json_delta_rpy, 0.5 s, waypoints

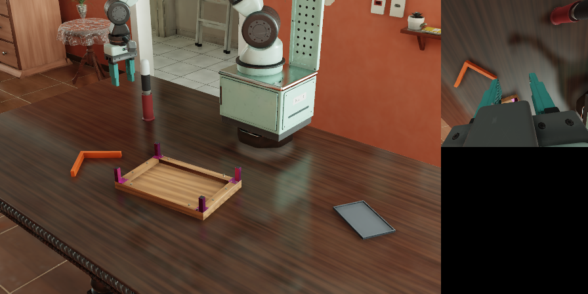R 325 -345 218, 0 0 -100, -100 8 0, 50. Camera 1365 983 815, -67 -58 -46, -65 76 0

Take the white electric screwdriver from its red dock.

{"arm": {"position": {"x": -156.6, "y": -71.2, "z": 51.2}, "rotation": {"roll": 0.2, "pitch": 0.4, "yaw": -5.6}}}
